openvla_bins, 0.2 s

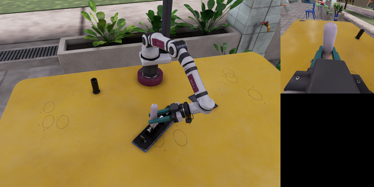R 51 112 919, -92 26 30, 4 -69 72, 29. Camera 860, -2 -73 -68

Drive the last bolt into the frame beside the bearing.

128 128 128 128 128 128 0
